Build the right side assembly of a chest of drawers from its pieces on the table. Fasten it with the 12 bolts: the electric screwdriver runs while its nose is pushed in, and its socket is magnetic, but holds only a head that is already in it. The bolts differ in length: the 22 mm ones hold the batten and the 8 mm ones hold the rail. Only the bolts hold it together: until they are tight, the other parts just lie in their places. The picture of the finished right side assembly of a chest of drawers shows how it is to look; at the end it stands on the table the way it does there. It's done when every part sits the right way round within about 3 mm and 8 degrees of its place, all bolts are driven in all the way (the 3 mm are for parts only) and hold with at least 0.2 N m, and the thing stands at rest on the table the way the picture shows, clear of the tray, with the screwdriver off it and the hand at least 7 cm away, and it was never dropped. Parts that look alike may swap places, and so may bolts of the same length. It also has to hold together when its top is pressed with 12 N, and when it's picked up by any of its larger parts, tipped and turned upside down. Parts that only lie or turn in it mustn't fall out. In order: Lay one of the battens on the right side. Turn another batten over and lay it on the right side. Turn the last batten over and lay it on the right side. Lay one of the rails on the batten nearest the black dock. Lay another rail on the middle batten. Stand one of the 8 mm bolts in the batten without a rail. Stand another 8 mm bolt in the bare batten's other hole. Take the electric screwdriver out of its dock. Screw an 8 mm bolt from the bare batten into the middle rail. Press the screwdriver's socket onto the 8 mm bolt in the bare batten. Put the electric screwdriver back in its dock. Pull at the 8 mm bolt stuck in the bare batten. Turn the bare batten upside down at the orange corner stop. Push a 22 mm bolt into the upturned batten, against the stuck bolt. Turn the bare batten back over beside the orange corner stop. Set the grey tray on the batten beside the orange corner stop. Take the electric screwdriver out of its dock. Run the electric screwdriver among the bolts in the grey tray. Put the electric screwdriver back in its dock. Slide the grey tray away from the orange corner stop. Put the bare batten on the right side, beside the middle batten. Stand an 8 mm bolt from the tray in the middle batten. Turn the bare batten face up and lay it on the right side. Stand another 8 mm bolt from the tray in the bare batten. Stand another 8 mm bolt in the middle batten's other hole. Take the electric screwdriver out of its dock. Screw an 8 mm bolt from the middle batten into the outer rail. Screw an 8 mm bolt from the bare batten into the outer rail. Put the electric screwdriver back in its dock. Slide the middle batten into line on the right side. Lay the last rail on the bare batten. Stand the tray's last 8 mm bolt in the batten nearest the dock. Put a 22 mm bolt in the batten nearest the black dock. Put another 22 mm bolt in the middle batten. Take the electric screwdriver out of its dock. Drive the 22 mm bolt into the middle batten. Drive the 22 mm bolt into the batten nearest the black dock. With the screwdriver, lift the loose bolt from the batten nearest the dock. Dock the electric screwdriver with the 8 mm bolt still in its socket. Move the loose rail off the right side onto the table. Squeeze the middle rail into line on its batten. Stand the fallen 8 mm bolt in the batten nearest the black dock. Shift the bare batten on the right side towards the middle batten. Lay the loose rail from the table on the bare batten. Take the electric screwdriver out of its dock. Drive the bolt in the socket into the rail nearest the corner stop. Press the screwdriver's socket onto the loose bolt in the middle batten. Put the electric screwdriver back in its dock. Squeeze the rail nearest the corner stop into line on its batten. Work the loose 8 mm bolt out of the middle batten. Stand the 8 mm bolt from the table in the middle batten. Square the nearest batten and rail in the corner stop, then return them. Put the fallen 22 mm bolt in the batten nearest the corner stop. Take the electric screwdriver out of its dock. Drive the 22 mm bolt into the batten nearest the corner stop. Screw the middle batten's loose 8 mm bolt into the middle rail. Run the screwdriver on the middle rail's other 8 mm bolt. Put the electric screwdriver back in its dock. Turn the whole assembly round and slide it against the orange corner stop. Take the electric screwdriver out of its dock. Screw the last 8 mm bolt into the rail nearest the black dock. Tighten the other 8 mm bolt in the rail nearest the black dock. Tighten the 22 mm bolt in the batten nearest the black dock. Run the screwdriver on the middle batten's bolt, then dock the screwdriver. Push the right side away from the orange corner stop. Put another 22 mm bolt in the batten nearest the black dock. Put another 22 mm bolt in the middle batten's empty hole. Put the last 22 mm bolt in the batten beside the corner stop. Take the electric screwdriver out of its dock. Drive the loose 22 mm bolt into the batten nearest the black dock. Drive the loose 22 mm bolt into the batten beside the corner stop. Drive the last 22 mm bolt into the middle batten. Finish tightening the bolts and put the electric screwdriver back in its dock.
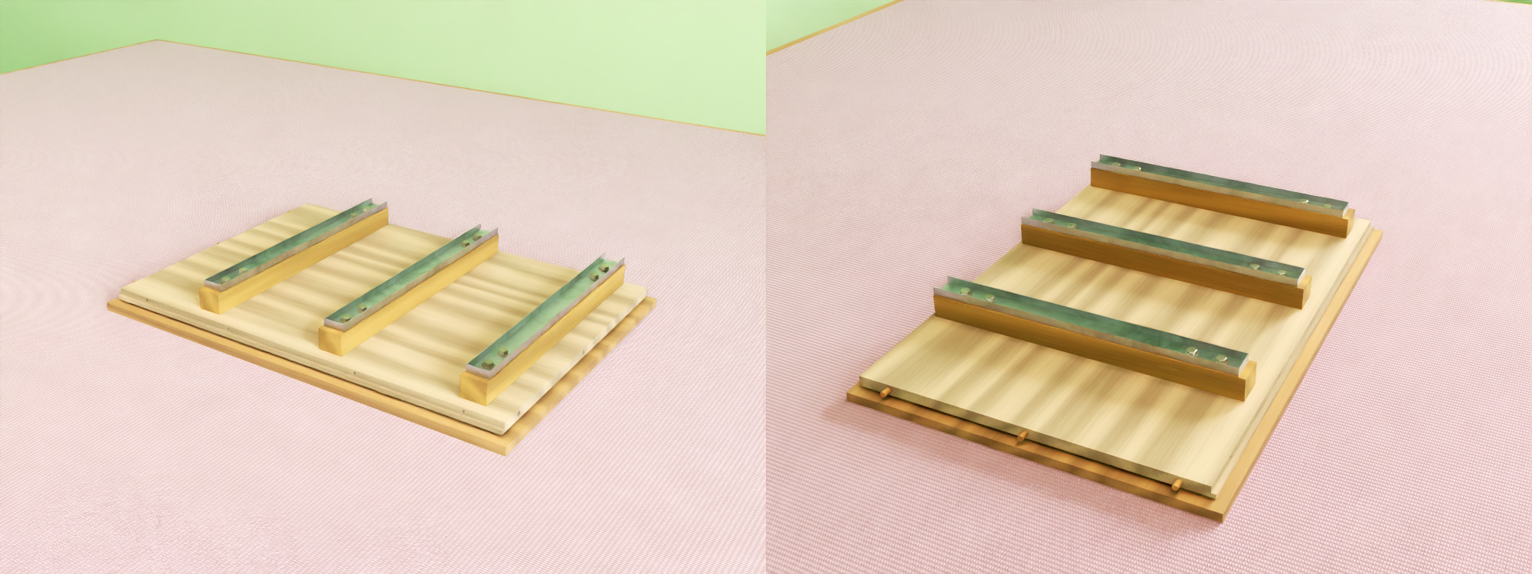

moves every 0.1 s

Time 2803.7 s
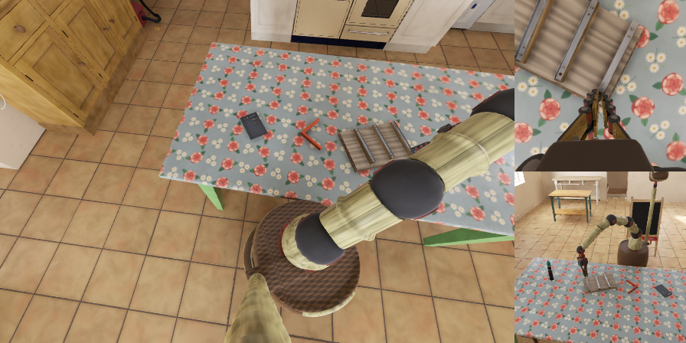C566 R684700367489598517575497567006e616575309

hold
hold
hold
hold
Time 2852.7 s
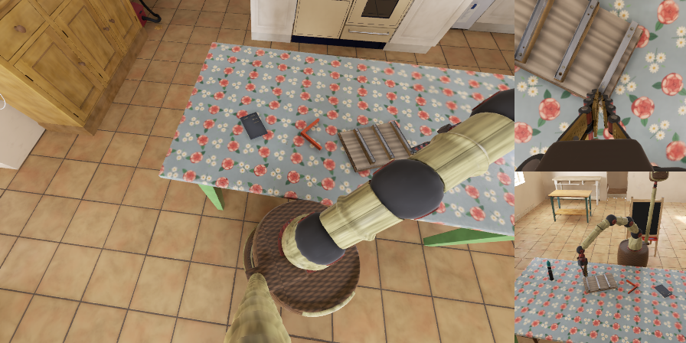C566 R684700367489598517574497567006e617575310

R499498499
hold
hold
hold
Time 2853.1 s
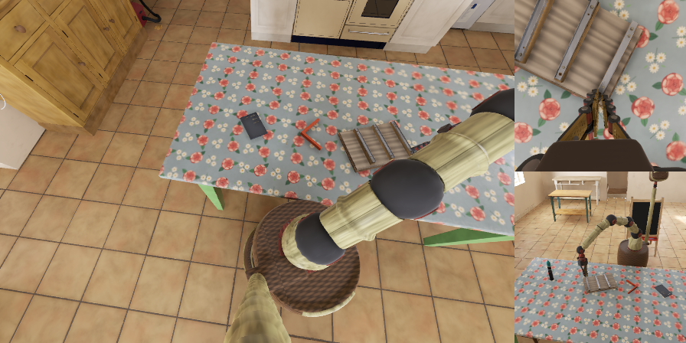C566 R684700367489598517575497567006e616575309

hold
hold
hold
hold
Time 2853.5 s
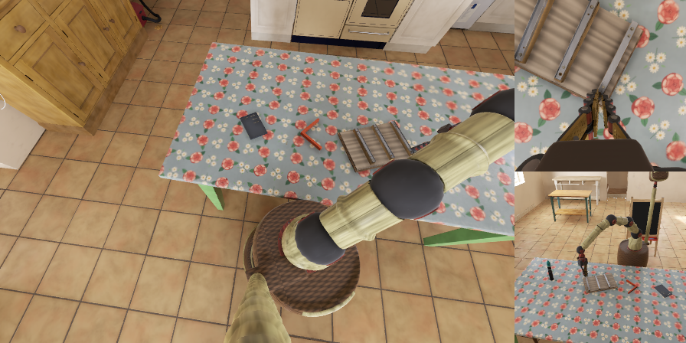C566 R684700367489598517575497567006e616575309

hold
hold
hold
hold
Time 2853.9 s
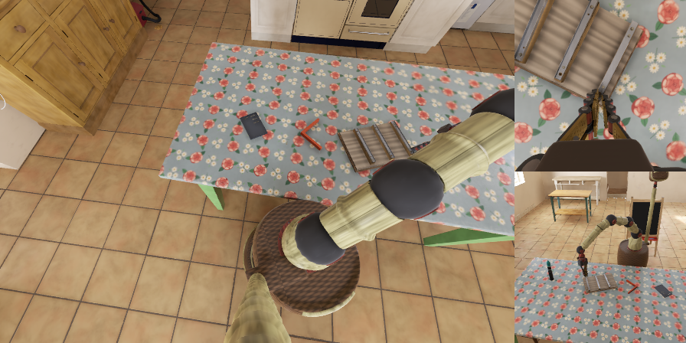C566 R684700367489598517575497567006e616575309

hold
hold
hold
hold
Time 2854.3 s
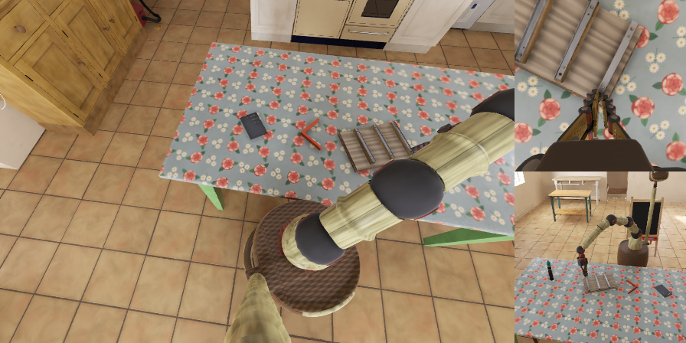C566 R684700367489598517575497567006e616575309

hold
hold
hold
hold
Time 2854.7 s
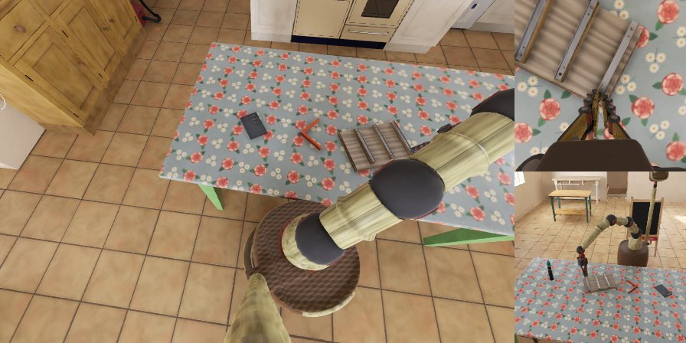C566 R684700367489598517575497567006e616575309

hold
hold
hold
hold
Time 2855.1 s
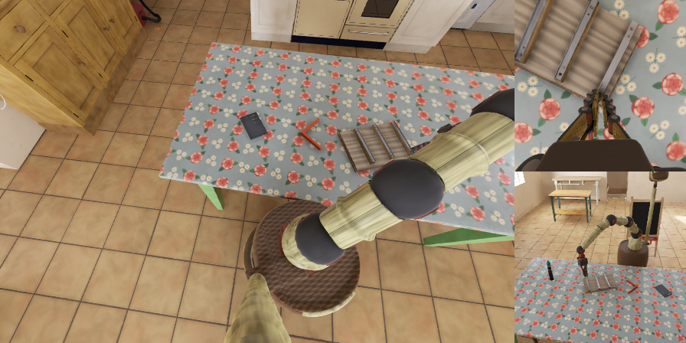C566 R684700367489598517575497567006e616575309

hold
hold
hold
hold
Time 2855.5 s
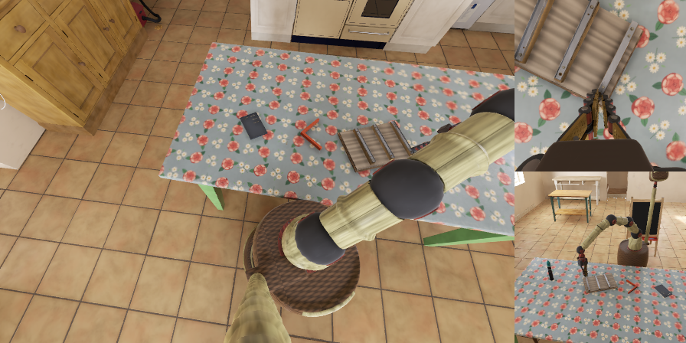C566 R684700367489598517575497567006e616575309

hold
hold
R499499499
R499500499
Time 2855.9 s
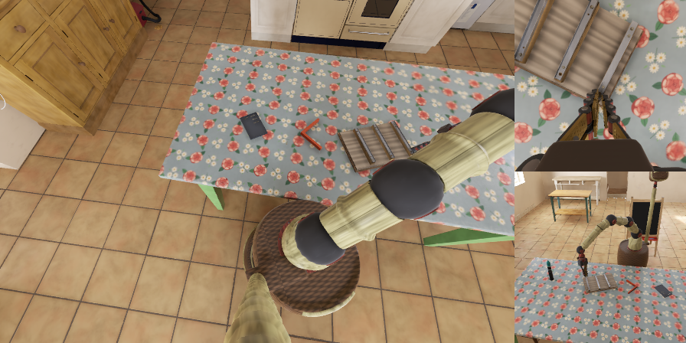C566 R684700367489598517575497567006e616575309

R499501499
R499498499
hold
hold
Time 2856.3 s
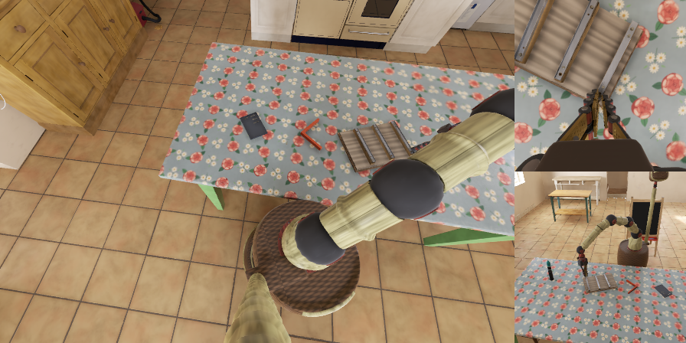C566 R684700367489598517575497567006e616575309

hold
hold
hold
hold
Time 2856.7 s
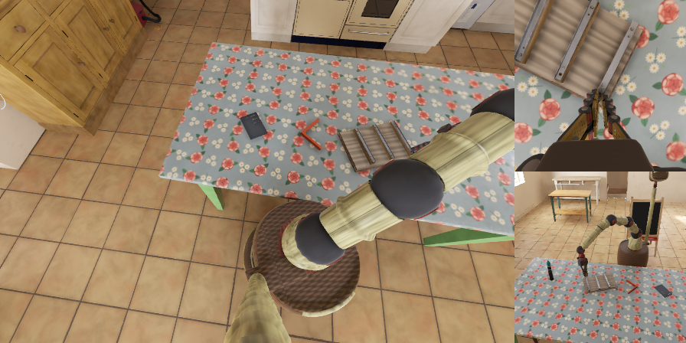C566 R684700367489598517575497567006e616575309

hold
hold
hold
hold
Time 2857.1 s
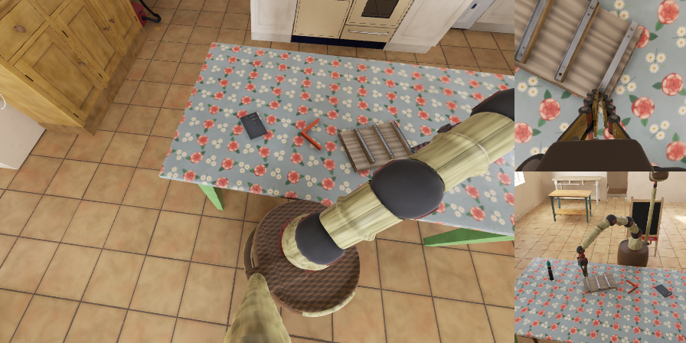C566 R684700367489598517575497567006e616575309

hold
hold
hold
hold
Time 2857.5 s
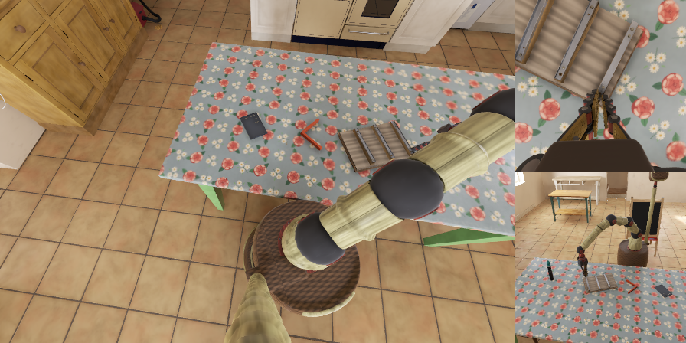C566 R684700367489598517575497567006e616575309

hold
hold
hold
hold
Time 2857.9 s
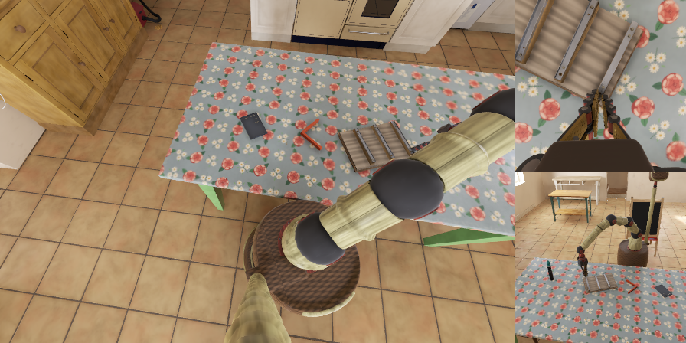C566 R684700367489598517575497567006e616575309

hold
hold
hold
hold
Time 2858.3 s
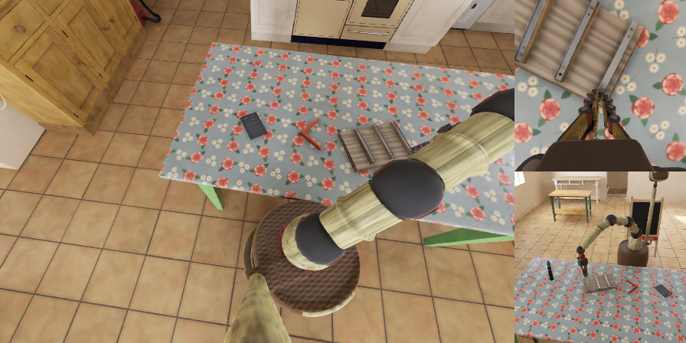C566 R684700367489598517575497567006e616575309

hold
hold
hold
hold
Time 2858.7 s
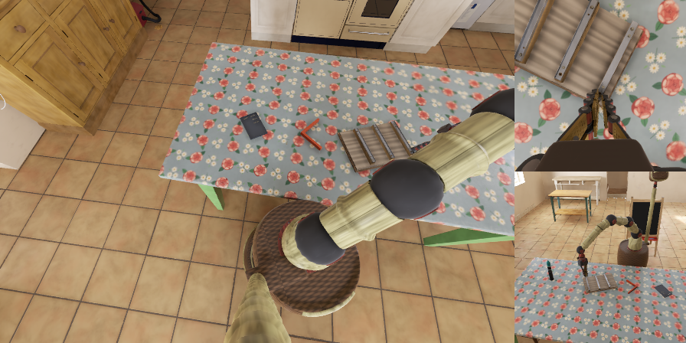C566 R684700367489598517575497567006e616575309

hold
hold
hold
R500499499
